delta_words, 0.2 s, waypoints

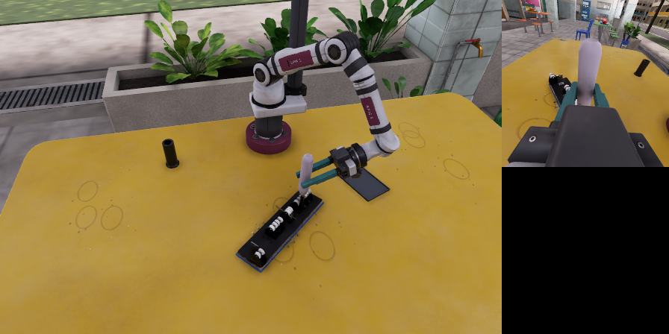R 128 701 706, -92 29 -24, -26 -4 96, 29. Camera 860, -2 68 73, 100 2 0

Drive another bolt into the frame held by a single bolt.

R left 1 down 2 tipaway 0 close 29
